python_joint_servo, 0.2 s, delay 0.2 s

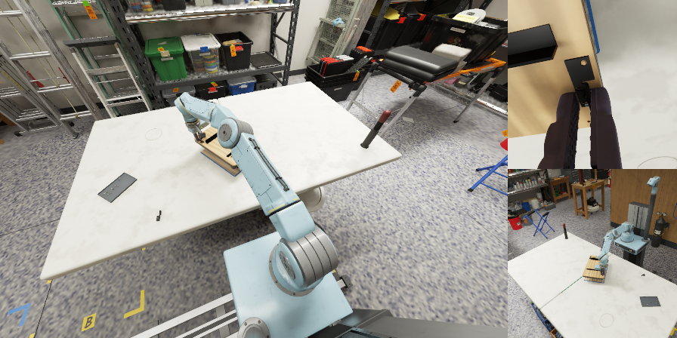R joints -6 72 41 36 -68 94 -30, 749 205 112, 2 1 -100, -51 86 0, 11. Torso joints 486. Base. Camera 11 159 707, 59 -21 -78, -34 -94 0
arm.servo_j([-0.106, 1.265, 0.716, 0.628, -1.185, 1.643, -0.523])
arm.gripper.move(0.011)
torso.move(0.486)
base.move(0.000, 0.000, 0.000)

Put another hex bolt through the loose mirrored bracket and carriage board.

arm.servo_j([-0.112, 1.243, 0.708, 0.622, -1.181, 1.672, -0.539])
